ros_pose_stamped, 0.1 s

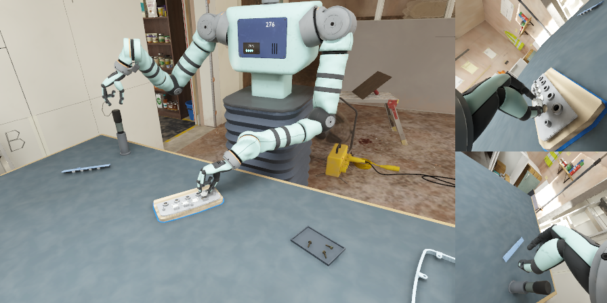R 401 -445 277, 0 0 -100, 76 -65 0, 15, tips 13 20 104, 13 59 105, 5 36 62. L 447 -21 47, 32 -20 -93, -78 50 -37, 9, tips 13 -25 104, 13 -54 105, 6 -38 54. Base. Camera 1032 449 549, -75 -49 -44, -52 85 -4
right_pose: {position: {x: 0.4013, y: -0.4452, z: 0.2767}, orientation: {x: -0.908, y: -0.420, z: 0.001, w: 0.001}}
right_gripper: {position: 0.0148}
right_thumb: {thumb_x: 0.0128, thumb_y: 0.0201, thumb_z: 0.1044}
right_index: {index_x: 0.0131, index_y: 0.0585, index_z: 0.1051}
right_middle: {middle_x: 0.0048, middle_y: 0.0365, middle_z: 0.0625}
left_pose: {position: {x: 0.4471, y: -0.0208, z: 0.0473}, orientation: {x: -0.471, y: 0.861, z: -0.166, w: 0.095}}
left_gripper: {position: 0.0089}
left_thumb: {thumb_x: 0.0130, thumb_y: -0.0246, thumb_z: 0.1044}
left_index: {index_x: 0.0126, index_y: -0.0544, index_z: 0.1049}
left_middle: {middle_x: 0.0057, middle_y: -0.0378, middle_z: 0.0538}
base: {forward: 0.0000, left: 0.0000, turn_left: 0.000}

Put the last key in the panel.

right_pose: {position: {x: 0.4012, y: -0.4453, z: 0.2767}, orientation: {x: -0.908, y: -0.420, z: 0.001, w: 0.000}}
right_gripper: {position: 0.0147}
right_thumb: {thumb_x: 0.0121, thumb_y: 0.0202, thumb_z: 0.1044}
right_index: {index_x: 0.0130, index_y: 0.0578, index_z: 0.1051}
right_middle: {middle_x: 0.0047, middle_y: 0.0366, middle_z: 0.0627}
left_pose: {position: {x: 0.4473, y: -0.0208, z: 0.0453}, orientation: {x: -0.469, y: 0.862, z: -0.165, w: 0.095}}
left_gripper: {position: 0.0000}
left_thumb: {thumb_x: 0.0130, thumb_y: -0.0312, thumb_z: 0.1024}
left_index: {index_x: 0.0139, index_y: -0.0486, index_z: 0.1040}
